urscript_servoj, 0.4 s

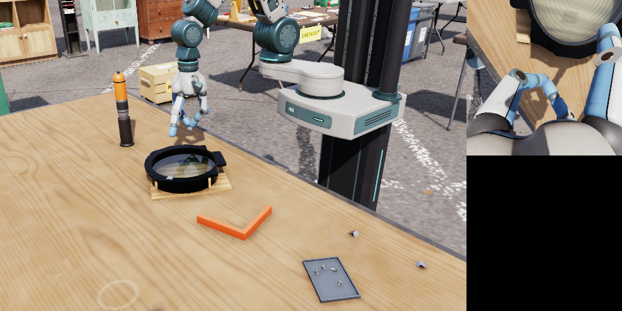R joints 73 -68 19 122 -2 37 59, 442 -180 869, 3 3 -100, 45 -89 -1, 0, tips 0 -6 155, 107 0 151, 0 7 155, -108 0 150. Torso joints 584. Base. Camera 1106 818 1354, -57 -69 -45, -77 64 0
servoj([1.2819, -1.1885, 0.3361, 2.1300, -0.0333, 0.6482, 1.0321])
rq_move(255)
set_thumb([0.000, -0.006, 0.155])
set_index([0.107, 0.000, 0.151])
set_middle([0.000, 0.007, 0.155])
set_ring([-0.108, 0.000, 0.150])
set_torso([0.584])
set_base([0.000, 0.000, 0.0000])

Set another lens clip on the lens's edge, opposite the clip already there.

servoj([1.1696, -1.2182, 0.3871, 2.1016, -0.0390, 0.6087, 1.0576])
set_thumb([0.000, 0.014, 0.141])
set_index([0.104, 0.000, 0.153])
set_middle([0.000, -0.023, 0.132])
set_ring([-0.104, 0.000, 0.153])
set_base([0.000, 0.000, 0.0004])
